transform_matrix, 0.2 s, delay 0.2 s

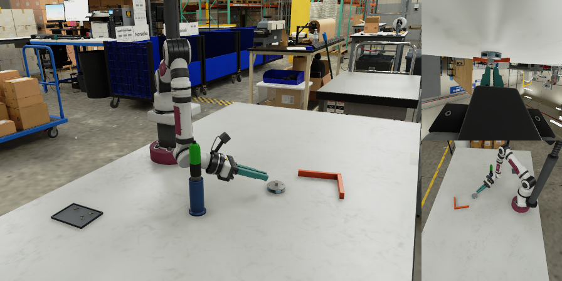R 405 -88 49, 73 59 -35, -62 78 3, 6. Camera 748 -943 504, -49 80 -35, 86 51 -3
matrix: -0.295 -0.619 0.728 0.405 -0.194 0.785 0.588 -0.088 -0.936 0.032 -0.351 0.049; gripper: 0.006

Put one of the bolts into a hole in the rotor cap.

matrix: -0.297 -0.615 0.730 0.409 -0.195 0.788 0.584 -0.084 -0.935 0.031 -0.354 0.041; gripper: 0.000
